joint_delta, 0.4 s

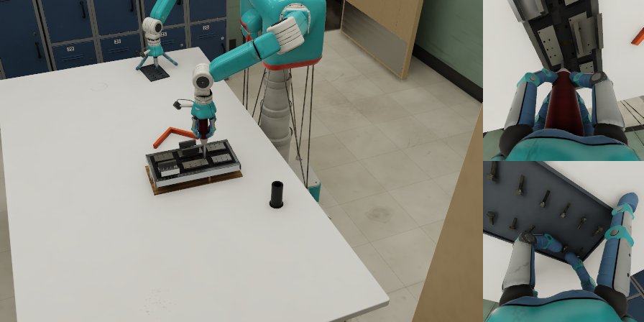R joints 73 53 -102 79 -87 52 -47, 495 -332 1, 1 0 -100, -5 -100 0, 12, tips 0 -13 110, 90 0 114, 0 13 110, -96 0 109. L joints 96 86 -117 90 -70 62 -47, 448 510 179, 2 0 -100, 50 -87 1, 26, tips 0 21 122, 21 0 122, 0 -19 122, -19 0 122. Torso joints 457. Base. Camera 754 2011 1233, -22 -76 -61, -96 28 1

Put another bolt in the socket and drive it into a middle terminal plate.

R489494508490497503496508t500496504i504500496m500504504r500500500 L488492497494504490496485t502471481i460508466m511529481r529511481 T502 B500500500
